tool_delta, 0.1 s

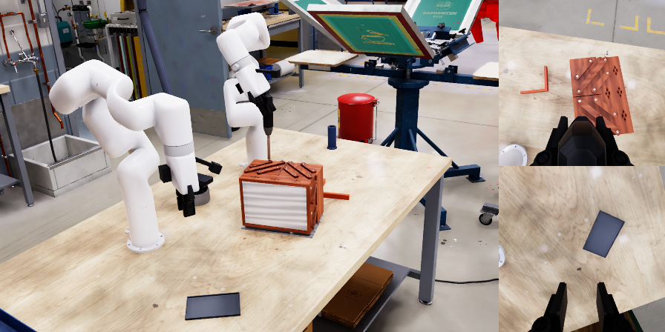R -209 618 1230, 0 100 0, 43 0 -90, 34. L 24 508 1700, 44 87 -23, -46 0 -89, 32. Camera 907, -3 39 92, 100 7 0

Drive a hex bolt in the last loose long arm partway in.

L499498500501501500468
